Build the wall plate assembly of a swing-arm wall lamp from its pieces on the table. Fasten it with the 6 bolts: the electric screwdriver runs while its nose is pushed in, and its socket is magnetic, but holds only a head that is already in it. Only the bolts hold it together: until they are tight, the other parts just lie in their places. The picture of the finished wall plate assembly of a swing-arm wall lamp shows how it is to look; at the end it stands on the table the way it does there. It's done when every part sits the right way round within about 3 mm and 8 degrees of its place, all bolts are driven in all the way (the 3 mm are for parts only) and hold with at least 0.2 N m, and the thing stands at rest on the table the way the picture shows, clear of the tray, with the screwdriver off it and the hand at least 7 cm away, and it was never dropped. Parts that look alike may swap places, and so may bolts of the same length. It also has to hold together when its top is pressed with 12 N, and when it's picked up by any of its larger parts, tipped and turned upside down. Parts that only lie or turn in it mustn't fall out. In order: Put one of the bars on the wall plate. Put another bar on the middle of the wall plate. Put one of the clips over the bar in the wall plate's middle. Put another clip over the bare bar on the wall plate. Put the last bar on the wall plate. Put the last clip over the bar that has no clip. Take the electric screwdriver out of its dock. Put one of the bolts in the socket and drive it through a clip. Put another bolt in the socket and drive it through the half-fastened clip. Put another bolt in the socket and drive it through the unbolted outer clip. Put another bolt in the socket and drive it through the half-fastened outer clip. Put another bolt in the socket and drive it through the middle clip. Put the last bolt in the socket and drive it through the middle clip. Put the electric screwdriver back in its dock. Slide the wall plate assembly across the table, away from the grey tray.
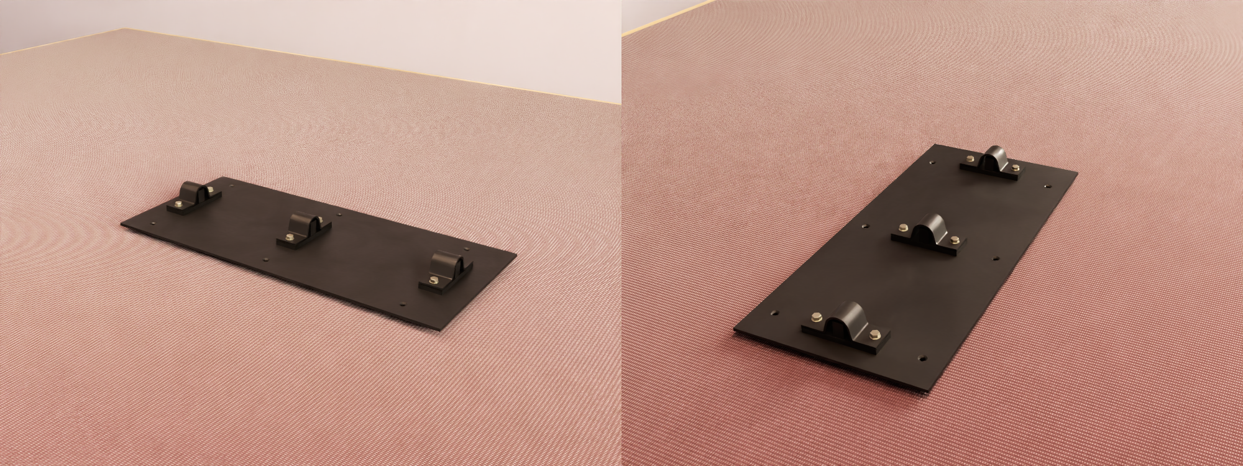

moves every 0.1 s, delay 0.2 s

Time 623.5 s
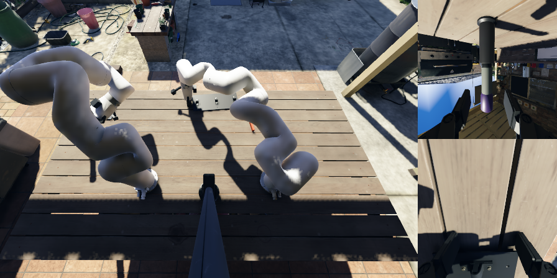C562 R466695425500600500494500600089e536613346 L343656357428526435567500426056e405564326

R502499499500499500500
R503499499500498500500
R504500498
R505500499500499500500
R508500501
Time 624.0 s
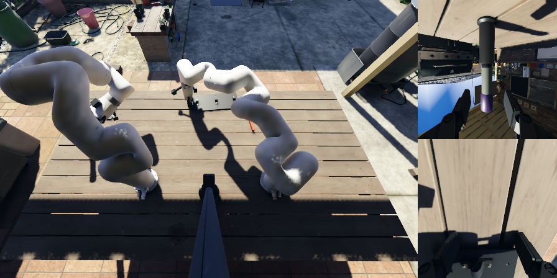C562 R468694425500600500492500600089e537610346 L343656357428526435567500426056e405564326

R513502502
R517502504500502500500
R522502505500503499500
R525502507
R526502508500503498500
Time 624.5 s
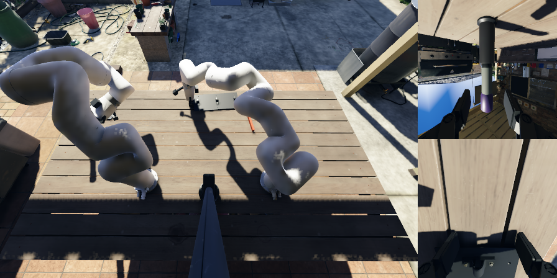C562 R470694424499600500491500600089e540604346 L343656357428526435567500426056e405564326

R527503508500504499500
R528504508
R528504508500503498500
R528504508500503498500
R529504507499503498500
